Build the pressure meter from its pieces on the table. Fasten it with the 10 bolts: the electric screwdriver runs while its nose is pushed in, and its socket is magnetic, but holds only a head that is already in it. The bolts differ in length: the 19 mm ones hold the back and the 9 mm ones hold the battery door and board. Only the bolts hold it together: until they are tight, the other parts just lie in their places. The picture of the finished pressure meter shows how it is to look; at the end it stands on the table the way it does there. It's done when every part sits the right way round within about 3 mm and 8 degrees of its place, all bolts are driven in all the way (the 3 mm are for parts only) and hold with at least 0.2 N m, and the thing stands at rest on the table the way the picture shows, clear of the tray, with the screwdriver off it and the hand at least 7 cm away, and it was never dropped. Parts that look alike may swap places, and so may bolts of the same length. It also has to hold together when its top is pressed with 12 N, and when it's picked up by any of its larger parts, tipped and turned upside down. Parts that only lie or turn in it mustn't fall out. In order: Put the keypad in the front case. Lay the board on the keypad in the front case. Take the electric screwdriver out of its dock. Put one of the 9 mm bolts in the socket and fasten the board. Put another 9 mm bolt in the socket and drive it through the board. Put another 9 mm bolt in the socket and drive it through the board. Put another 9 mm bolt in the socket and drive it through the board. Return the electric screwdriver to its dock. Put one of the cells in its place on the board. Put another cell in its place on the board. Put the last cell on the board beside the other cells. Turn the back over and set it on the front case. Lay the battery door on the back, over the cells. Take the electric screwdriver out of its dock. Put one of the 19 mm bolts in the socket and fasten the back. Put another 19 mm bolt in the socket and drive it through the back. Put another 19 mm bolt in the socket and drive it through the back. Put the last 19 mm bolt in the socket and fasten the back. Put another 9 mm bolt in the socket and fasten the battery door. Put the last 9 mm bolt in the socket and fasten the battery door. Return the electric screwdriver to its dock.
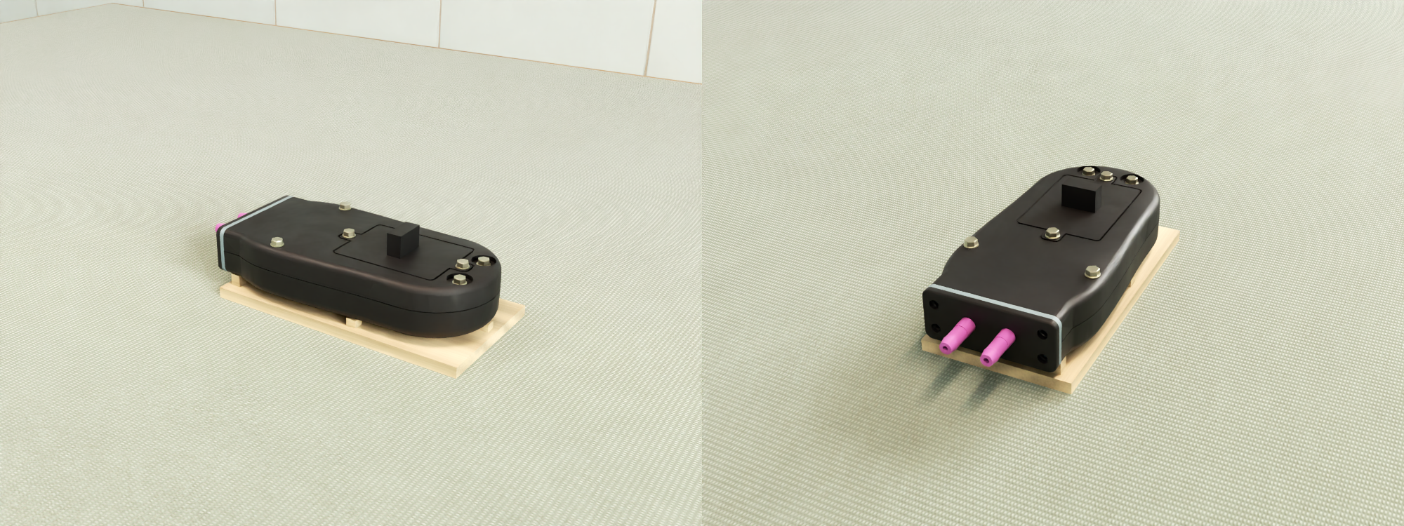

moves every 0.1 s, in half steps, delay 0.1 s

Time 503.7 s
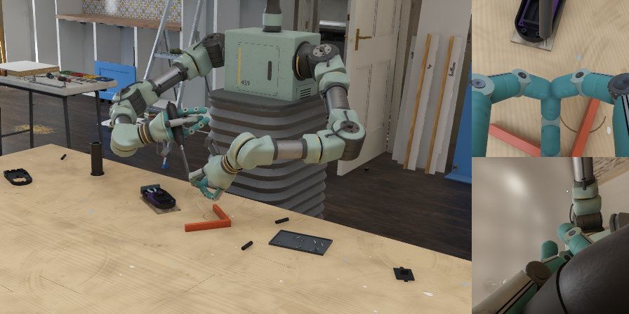C517 R473605682593465489522529593023t500527635i510511655m486507655e413612758 L478651661446563556538459583003t500510632i508495632m492496632e575610652

R406522466544520485500t504508493 L455522511529480472500
R404524466544520485500t504508493 L450522516531478471500
R405524464544520485500t504508493i500497500 L449524518533478471500
R412532466540520488500t504508493i500497500m500497500 L449524518533478471500
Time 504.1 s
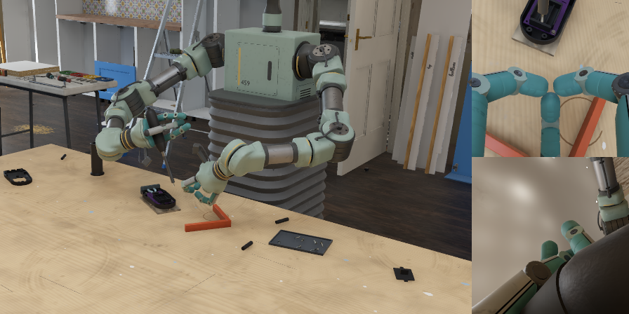C517 R458609676588462471533505594026t500527635i514513656m486507655e412612761 L471655662449561561523442578007t500512633i510494632m490494633e565612653

R422542468537518491500t504508493i500497500 L449526518533478471500
R445552478527514493500t504508493i501497500 L451526518531478471500
R469554488t504508493m501496500 L451528520529480472500
R489548496t504508493i498495499 L458528525522484479500
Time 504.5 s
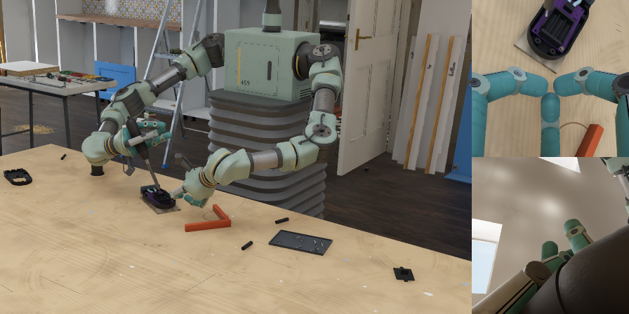C517 R445617670582464456541485590029t500527635i517515657m485508655e413613760 L462660665451557566502425566007t500512633i510494632m490494633e555614656

R500538502t504508493i496495499 L463528530515488485500
R503524504t504509493 L472526532
R505512503t504509493 L476524531
Rt504510491i498495498 L484516523
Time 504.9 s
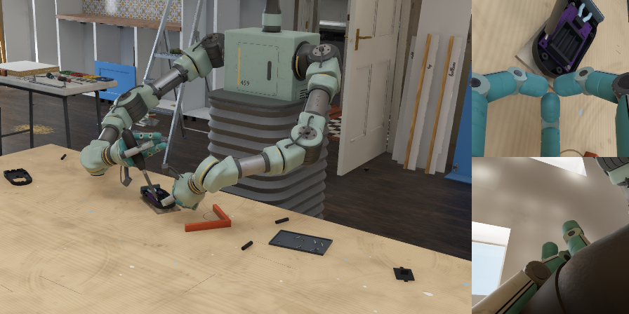C517 R445623670582463456542484590026t500525637i514514656m484509656e415616759 L457664669452556568494421561007t500512633i510494632m490494633e548616659

Rt504510491
Rt504510491i498494498
Rt504510491i499494498 L501498504
Rt504509492i501496498m502494498
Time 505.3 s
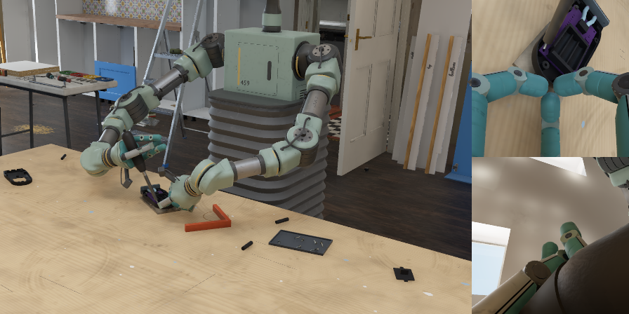C517 R445623670582463456542484590025t500526635i512513656m484509656e416616759 L456666671452556567494421561007t500512633i510494632m490494633e547617660

Rt504509492i501496498
Rt504509493i502496498
Rt504508493i501496497
Rt504509492i502497498m500496499
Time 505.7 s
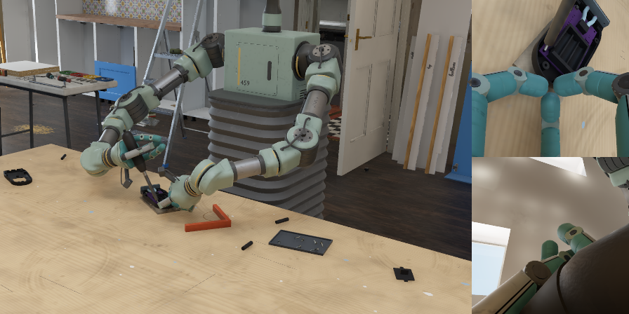C517 R445623670582463456542484590021t500526636i511510653m486507655e416616759 L455666671452556567494421561007t500512633i510494632m490494633e547617660

Rt504509492i503498500
Rt504508493i505500501m500496499
Rt504508493i502499501m500496500
Rt504508493
Rt504508493i501498501
Rt504508493i500498501m499497500
Rt504508493m498497500
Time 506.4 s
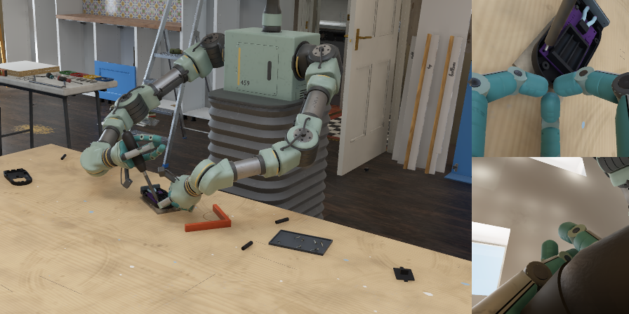C517 R445623670582463456542484590024t500527635i512511654m485508655e416616759 L455666671452556567494421561007t500512633i510494632m490494633e547617660

Rt504508493i500498501m497497501
Rt504508493i498498500
Rt504508493i499498500
Rt504508493m499496500
Rt504508493i499497500m501495499
Rt504508493
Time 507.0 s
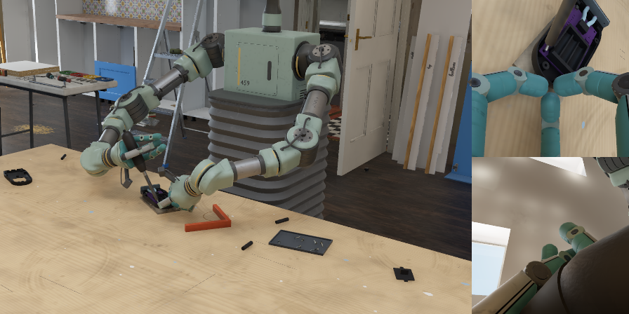C517 R445623670582463456542484590028t500527635i512512655m481510657e416616759 L455666671452556567494421561007t500512633i510494632m490494633e547617660

Rt504508493i499497500m503494499
Rt504508493i500497500m503494499
Rt504509493
Rt504509493i500498501m501495498
Rt504510491
Rt504510491m502494498
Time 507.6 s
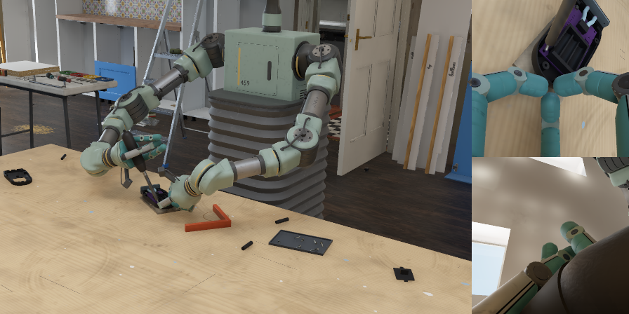C517 R445623670582463456542484590026t500523638i514514656m482510656e416616759 L455666671452556567494421561007t500512633i510494632m490494633e547617660

Rt504510491i499496500m501495498
Rt504510492i497495499m502494498
Rt504510492i497494499m500495498
Rt504510491i494492498m501495497
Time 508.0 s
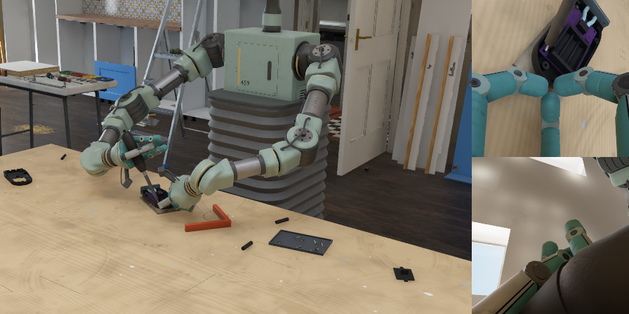C517 R445623670582463456542484590025t500524638i515515656m485508656e416616759 L455666671452556567494421561007t500512633i510494632m490494633e547617660

Rt504510491i493491498m498496498
Rt504510491i498494499m496497498
Rt504510492i500495499m495498499
Rt504509492i501496499m493500500
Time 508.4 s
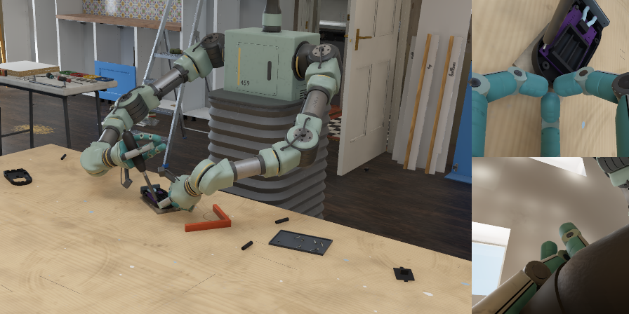C517 R445623670582463456542484590024t500526636i511512655m484507654e416616759 L455666671452556567494421561007t500512633i510494632m490494633e547617660

Rt504509492i500495499m492501501
Rt504509492i502496500m499498500
Rt504508493m502496500
Rt504508493
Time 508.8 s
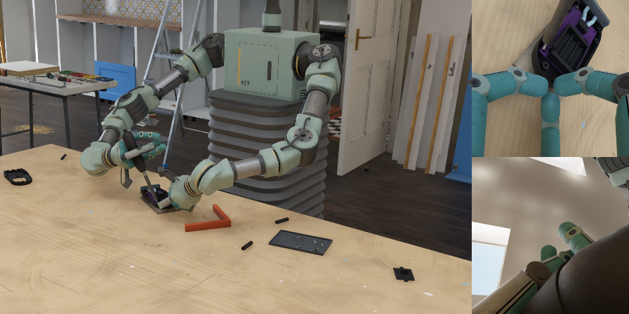C517 R445623670582463456542484590027t500527635i512511655m482508654e416616759 L455666671452556567494421561007t500512633i510494632m490494633e547617660

Rt504508493i501497500m502497500
Rt504508493m502497500
Rt504508493i501498500m502497500
Rt504508493m502497500
Rt504508493m502497500
Rt504508493m500498500
Rt504508493m501497500
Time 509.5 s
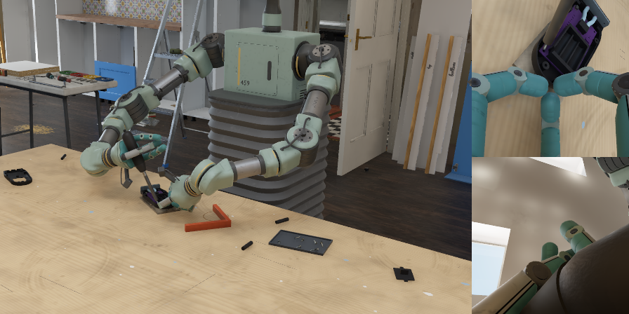C517 R445623670582463456542484590027t500527635i514513656m483509656e416616759 L455666671452556567494421561007t500512633i510494632m490494633e547617660

Rt504508493i499498500m503495499
Rt504508493
Rt504508493
Rt504508493m504495499
Rt504508493
Rt504508493i500497499
Rt504508493m504494499
Rt504508493i499496499
Rt504508493i499496499
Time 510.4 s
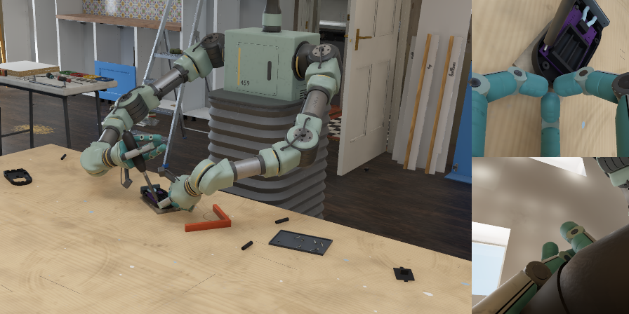C517 R445623670582463456542484590027t500527635i513512655m483509656e416616759 L455666671452556567494421561007t500512633i510494632m490494633e547617660

Rt504508493i498496499m507492497
Rt504508493i498496499m508492497
Rt504508493i498496499m506493497
Rt504508493m501495499
Rt504508493m499496499
Rt504508493i500497500m498497500
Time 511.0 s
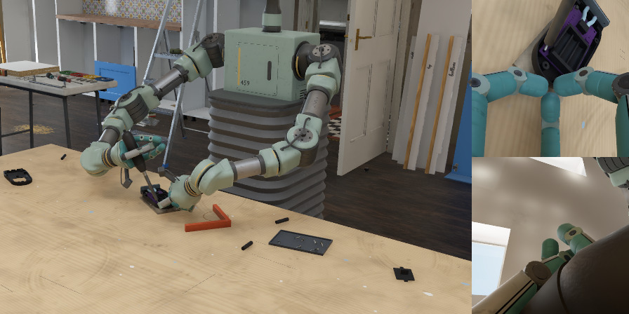C517 R445623670582463456542484590021t500527635i510511654m488507655e416616759 L455666671452556567494421561007t500512633i510494632m490494633e547617660

Rt504508493m498497500
Rt504508493m499496500
Rt504508493i501498501m499496500
Rt504508493
Rt504508493i503499501
Rt504508493i503498501
Rt504508493i503499501
Rt504508493i503498500
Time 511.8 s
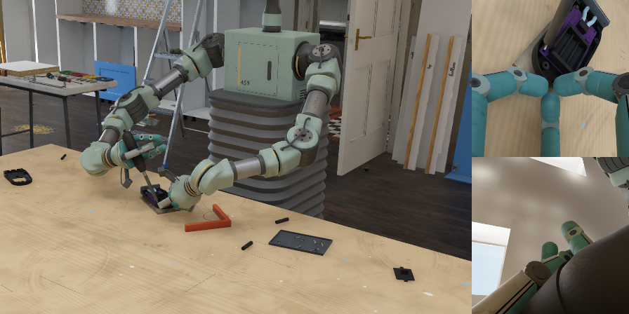C517 R445623670582463456542484590029t500527635i516515657m484508656e416616759 L455666671452556567494421561007t500512633i510494632m490494633e547617660

Rt504508493i500496500
Rt504508493
Rt504508493i499496499m502495498
Rt504508493
Rt504508493i499496499
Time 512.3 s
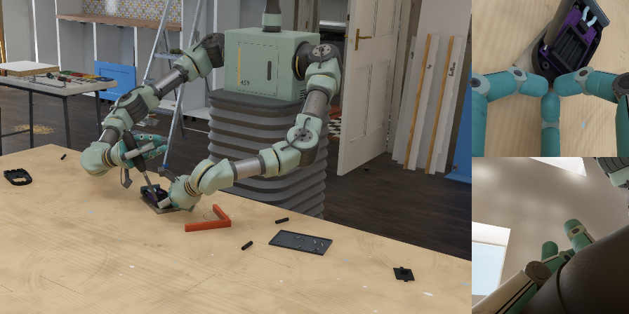C517 R445623670582463456542484590026t500527635i515514656m486507654e416616759 L455666671452556567494421561007t500512633i510494632m490494633e547617660

Rt504508493i497495499
Rt504508493
Rt504508493i497495499m499496500
Rt504508493
Rt504508493
R502496502502500500500t504508493m500496500
R502498500t504508493
Rt504508493i500496500m502495499
R502498502500500500500t504508493m501496499
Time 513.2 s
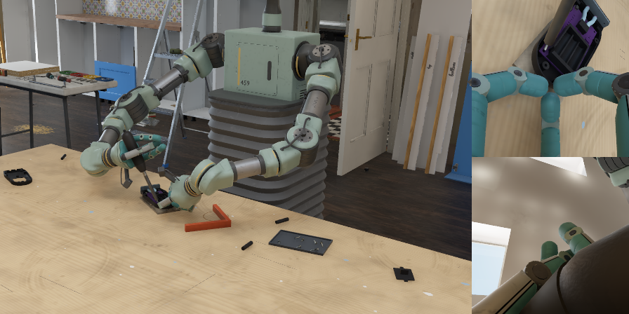C517 R445623670582463455542484589024t500527635i511512655m485508655e416616758 L455666671452556567494421561007t500512633i510494632m490494633e547617660

R503498504t504508493i501497500
R503500504t504508493
Rt504508493m501496500
R503498504t504508493
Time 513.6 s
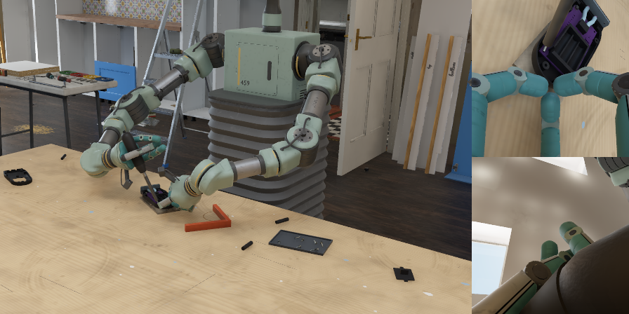C517 R445624670581463455541484590024t500527635i512512655m486507655e417616758 L455666671452556567494421561007t500512633i510494632m490494633e547617660

R501498506t504508493m501496500
Rt504508493m501496499
R499498504t504508493m500497500
R503496504501500504500t504509493m504494499
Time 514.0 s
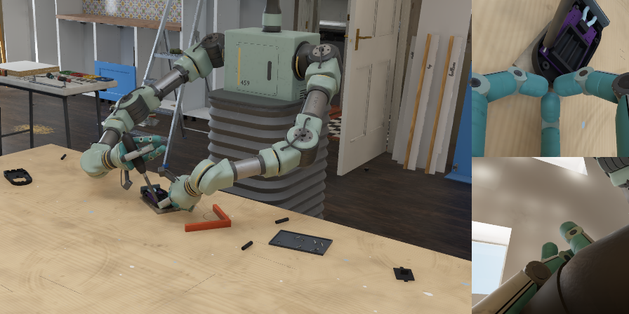C517 R445624670581463456541484590027t500527635i513512655m483510656e416617758 L455666671452556567494421561007t500512633i510494632m490494633e547617660

R517496503500500512500t504509493e491486498
R535494501502500522500t504510491m502494499
R549496503502500532500t504510491
R558498503501500536500t504510491
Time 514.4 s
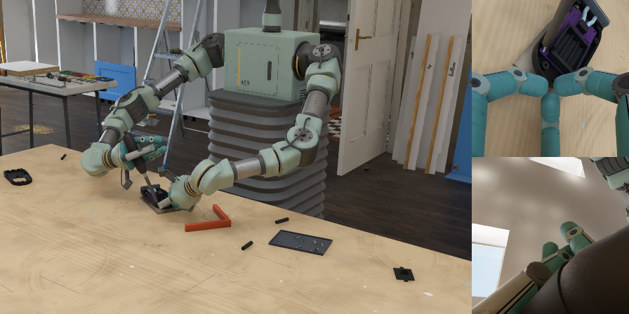C517 R447624670583467455542486590026t500525636i513512655m483510656e414614760 L455666671452556567494421561007t500512633i510494632m490494633e547617660

R562502502502500540500t504510492m503493498
R561504500502500540500t504509492m504493498
R559506499501500538500t504510492m502494498
R553508500503500534500t504510491m502494498
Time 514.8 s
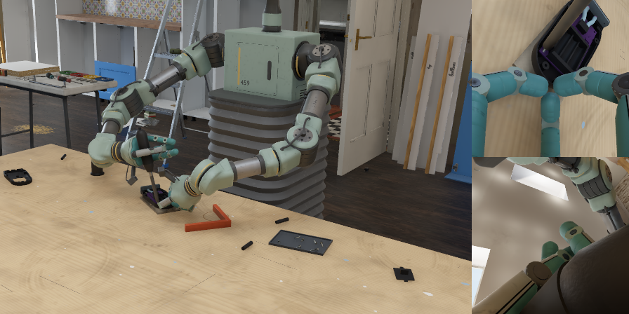C517 R456626670588484455544494589024t500526636i513512655m486508655e410610763 L455666671452556567494421561007t500512633i510494632m490494633e547617660

R543508500501500528500t504509492m501495498
R533506502500500522500t504510491m501494498
Rt504509492m501494498
R513500502t504509492
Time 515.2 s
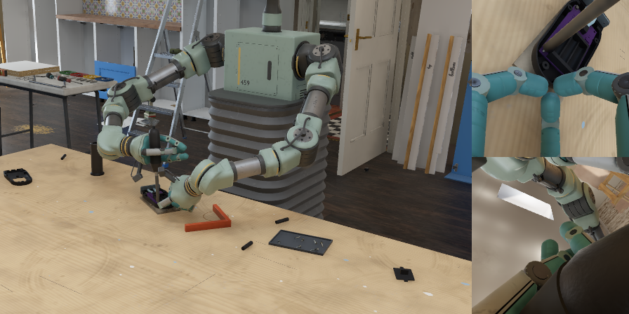C517 R463628669589497455545500589022t500527635i513512655m489505653e408607763 L455666671452556567494421561007t500512633i510494632m490494633e547617660

Rt504509492m499496500
Rt504508493
R502496502500500502500t504508493m498497501
Rt504508493m499497500
Rt504508493m499497500
Rt504508493m499498500
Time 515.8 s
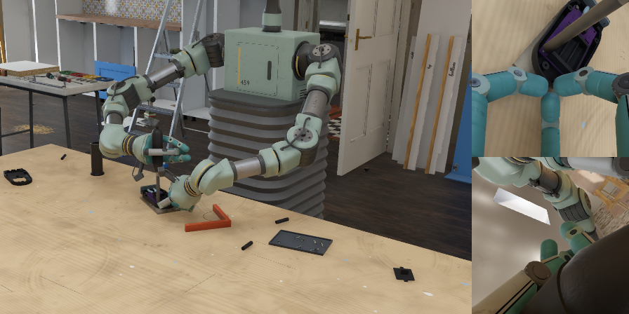C517 R463628669589499455545501589024t500527634i513512655m487506654e408607763 L455666671452556567494421561007t500512633i510494632m490494633e547617660

R504498501t504508493
R504500501t504508493m498498501
R504504501t504508493
R502504502t504508493m497498501
R503506504t504508493m498497500
R503508504t504508493
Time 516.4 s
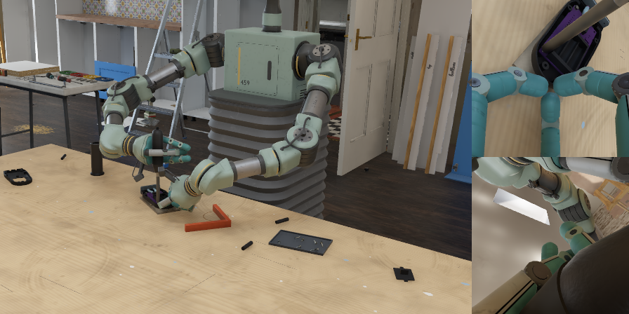C517 R463629669589500455545501589028t500527635i513512655m481510657e408607763 L455666671452556567494421561007t500512633i510494632m490494633e547617660

R503508504t504508493m504494498
R502510502t504508493m505493498
Rt504508493i500497500m506493498
R502510502t504509493m499496499
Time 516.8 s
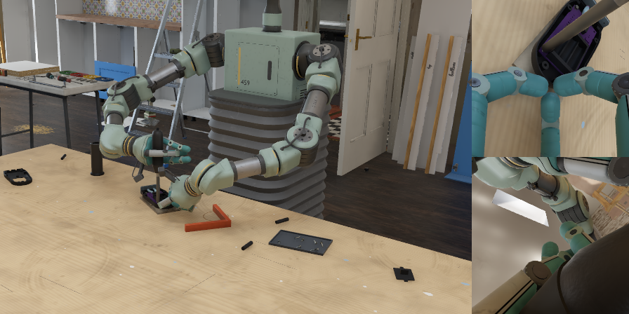C517 R464630669590500455545502590025t500527635i513512655m485508656e409607763 L456666671452556567494421561007t500512633i510494632m490494633e547617660

R503510504t504509493
R503510504t504510491
R503512504t504510491m498496499
R503512504t504510491m504493497
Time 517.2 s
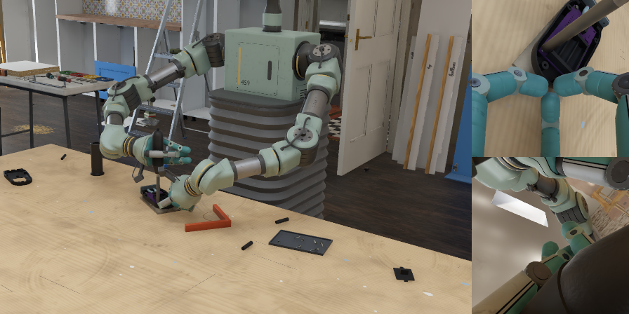C517 R464630669590501455545502590026t500526636i513513656m485509656e409607763 L456666671452556567494421561007t500512633i510494632m490494633e547617660

R503512504t504510491m498496498
R503514504t504509492m497496498
R501514504t504509492
R501516504t504509493m498497498
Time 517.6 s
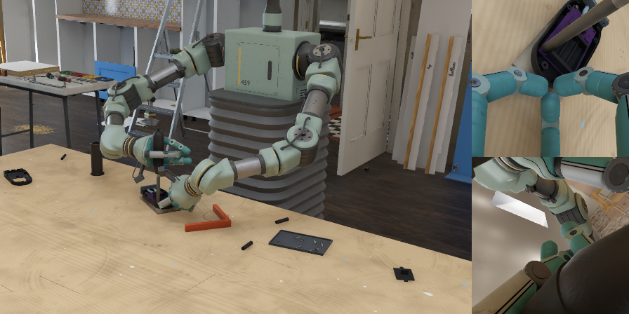C517 R464630669590501455545502590026t500527634i513513656m485506654e409608763 L456666671452556567494421561007t500512633i510494632m490494633e547617660

Rt504508493m498498499
R501518504t504509492
Rt504509492i501495499m496500501
R501520504t504509492m498499501
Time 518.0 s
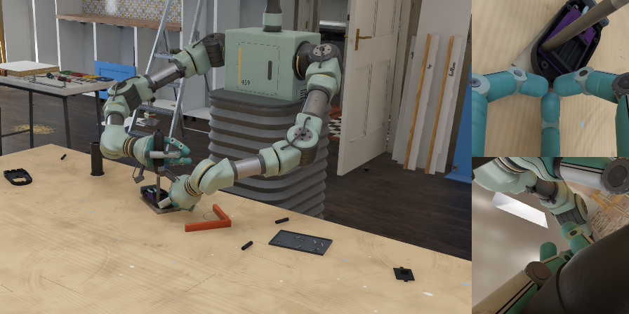C517 R464631669589502455545502589026t500527635i512513655m484507653e409608763 L456665671452556567494421561007t500512633i510494632m490494633e547617660

R499522504t504508493i501495499
Rt504508493i501495500
R499524504t504508493i502495500m501499500
R501524506t504508493
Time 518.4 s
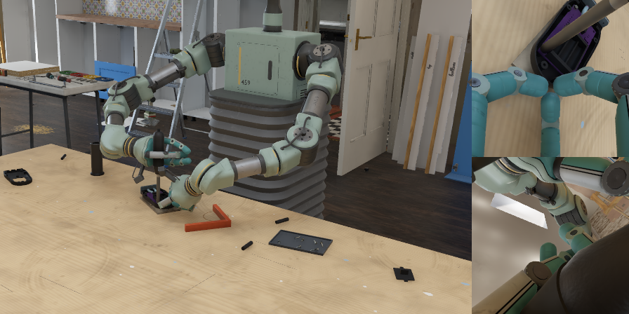C517 R464631669589502455545502589025t500527635i511512655m483507654e409607762 L456665671452556567494421561007t500512633i510494632m490494633e547617660

Rt504508493i501495500
R499524506t504508493i501495500m501498500
Rt504508493
Rt504508493i502495500m501498501
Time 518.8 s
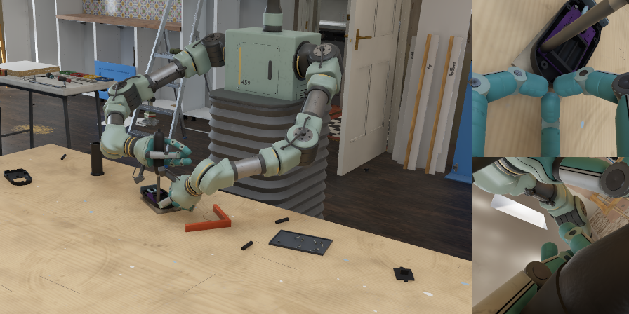C517 R464631669589503455545502589025t500527635i511512655m484508654e409607762 L456665671452556567494421561007t500512633i510494632m490494633e547617660

Rt504508493i503496500m503497500
Rt504508493m502498500
R499524504t504508493
Rt504508493i502495500m501498500
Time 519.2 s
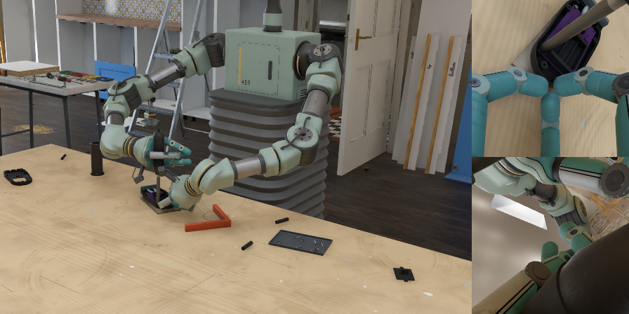C517 R464631669589503455545502589025t500527635i512512655m485509655e409607762 L456665671452556567494421561007t500512633i510494632m490494633e547617660

Rt504508493i501495500
Rt504508493
Rt504509493i502495500
Rt504508493
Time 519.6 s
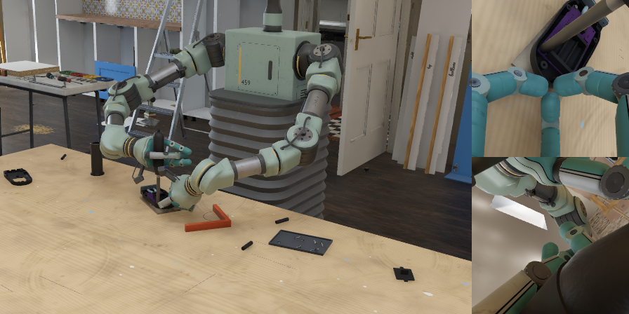C517 R464631669589503455545501589025t500525637i513512655m483510656e409607762 L456665671452556567494421561007t500512633i510494632m490494633e547617660

Rt504509492
Rt504510491m502496499
Rt504509492
Rt504509492m502495499
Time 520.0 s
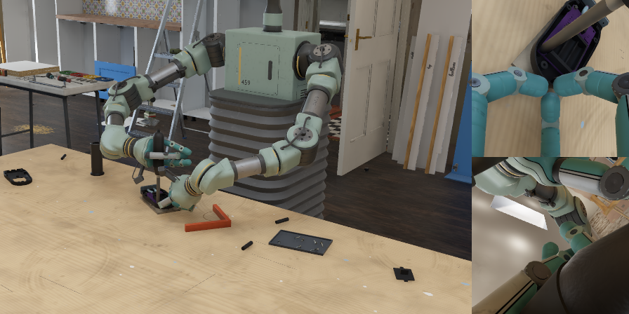C517 R464632669589503455545501589026t500527635i513512655m484509656e409607762 L456665671452556567494421561007t500512633i510494632m490494633e547617660

Rt504509492m502495499
Rt504508493
Rt504508493m503496499
Rt504508493i502496501m503496499
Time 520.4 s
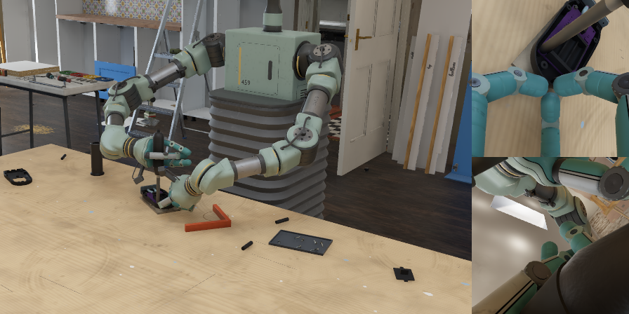C517 R464632669590503456544501590025t500527635i513512655m484508656e409607762 L456665671452556567494421561007t500512633i510494632m490494633e547617660

Rt504508493
Rt504508493
Rt504508493
Rt504509493i499494499
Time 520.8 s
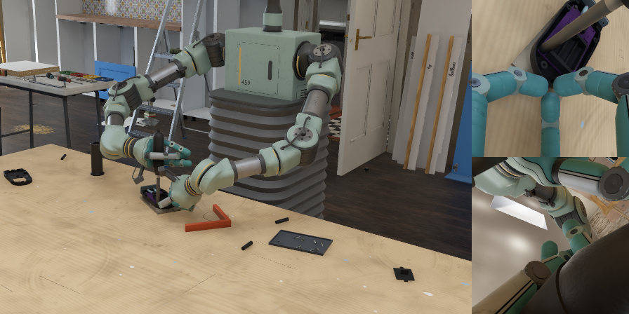C517 R464632669589503455545501589027t500527635i516514656m485508655e409608762 L456665671452556567494421561007t500512633i510494632m490494633e547617660

Rt504509493i498494499
Rt504510491
R499518506t504510491i500495500
R492508510494500489500t504510491
R483498516490500482500t504510492i499494499
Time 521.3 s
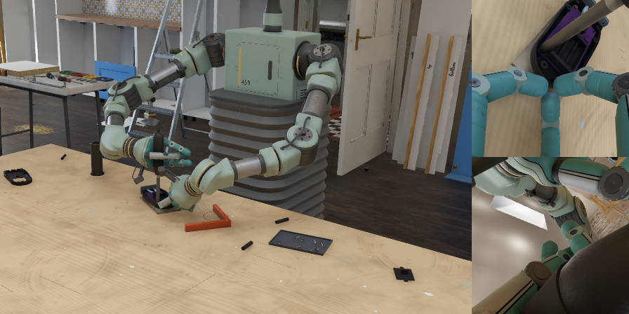C517 R464632669589503455545501589026t500526635i515514656m485508655e409608762 L456665671452556567494421561007t500512633i510494632m490494633e547617660

R470490522484500472500t504509492i497492498
R459488528479500467500t504510491e518542509
R453486532479500463500t504510491i500494499m501496499
R452488534476500462500t504509492
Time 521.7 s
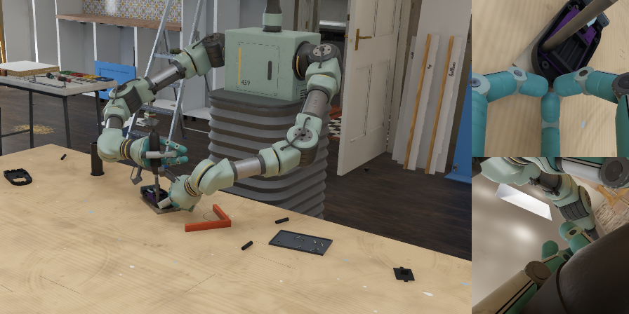C517 R460629672589490456545502589024t500527635i512511655m486508655e410612765 L455666671452556567494421561007t500512633i510494632m490494633e547617660

R450490534476500462500t504508493
R450490536476500462500t504509493i501496500m500497500
R448494537479500463500t504508493m499497500
R452494536479500465500t504510491i501496500
